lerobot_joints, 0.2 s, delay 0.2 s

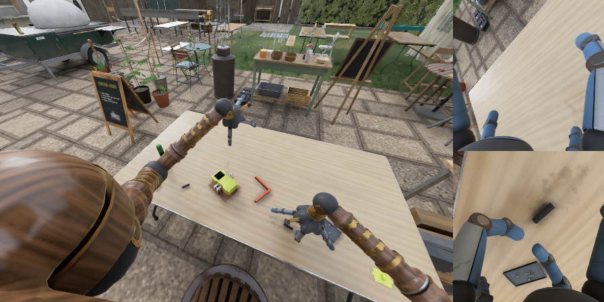R joints 69 52 -110 122 48 -96 72, 487 -210 811, 0 0 -100, 97 -24 0, 26, tips 0 -23 163, 146 0 157, 0 22 163, -145 0 159. L joints 47 50 -62 106 26 -84 122, 861 274 1088, 71 0 -71, 0 -100 0, 195, tips 0 110 179, 146 0 157, 0 -110 179, -146 0 157. Torso joints 393. Base. Head 23 46. Camera 111 31 1639, 64 27 -72, 38 -92 0
{"right_j1.pos": 68.7, "right_j2.pos": 51.8, "right_j3.pos": -110.5, "right_j4.pos": 122.2, "right_j5.pos": 47.7, "right_j6.pos": -95.5, "right_j7.pos": 72.5, "right_grip.pos": 13, "right_thumb_x.pos": 0.0, "right_thumb_y.pos": -23.1, "right_thumb_z.pos": 162.8, "right_index_x.pos": 146.0, "right_index_y.pos": -0.2, "right_index_z.pos": 157.5, "right_middle_x.pos": 0.0, "right_middle_y.pos": 22.5, "right_middle_z.pos": 162.6, "right_ring_x.pos": -144.7, "right_ring_y.pos": 0.0, "right_ring_z.pos": 158.9, "left_j1.pos": 46.6, "left_j2.pos": 49.6, "left_j3.pos": -61.9, "left_j4.pos": 106.2, "left_j5.pos": 26.1, "left_j6.pos": -83.9, "left_j7.pos": 121.9, "left_grip.pos": 100, "left_thumb_x.pos": 0.0, "left_thumb_y.pos": 109.7, "left_thumb_z.pos": 178.9, "left_index_x.pos": 146.0, "left_index_y.pos": 0.0, "left_index_z.pos": 157.4, "left_middle_x.pos": 0.0, "left_middle_y.pos": -109.8, "left_middle_z.pos": 178.8, "left_ring_x.pos": -146.0, "left_ring_y.pos": 0.0, "left_ring_z.pos": 157.4, "t1.pos": 393.0, "forward.pos": 0.0, "left.pos": 0.0, "turn_left.pos": 0.0, "pan.pos": 22.6, "tilt.pos": 45.8}

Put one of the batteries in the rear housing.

{"right_j1.pos": 68.7, "right_j2.pos": 51.8, "right_j3.pos": -110.4, "right_j4.pos": 122.3, "right_j5.pos": 47.8, "right_j6.pos": -95.6, "right_j7.pos": 72.6, "right_grip.pos": 13, "right_thumb_x.pos": 0.0, "right_thumb_y.pos": -23.1, "right_thumb_z.pos": 162.8, "right_index_x.pos": 146.6, "right_index_y.pos": -0.2, "right_index_z.pos": 157.5, "right_middle_x.pos": -0.1, "right_middle_y.pos": 22.8, "right_middle_z.pos": 162.8, "right_ring_x.pos": -146.6, "right_ring_y.pos": 0.0, "right_ring_z.pos": 157.6, "left_j1.pos": 48.7, "left_j2.pos": 50.0, "left_j3.pos": -62.7, "left_j4.pos": 107.8, "left_j5.pos": 28.5, "left_j6.pos": -86.0, "left_j7.pos": 120.5, "left_grip.pos": 100, "left_thumb_x.pos": 0.0, "left_thumb_y.pos": 109.8, "left_thumb_z.pos": 178.8, "left_index_x.pos": 146.1, "left_index_y.pos": 0.0, "left_index_z.pos": 157.3, "left_middle_x.pos": 0.0, "left_middle_y.pos": -109.9, "left_middle_z.pos": 178.8, "left_ring_x.pos": -146.1, "left_ring_y.pos": 0.0, "left_ring_z.pos": 157.3, "t1.pos": 392.4, "forward.pos": 0.0, "left.pos": 0.0, "turn_left.pos": 0.0, "pan.pos": 22.5, "tilt.pos": 45.8}
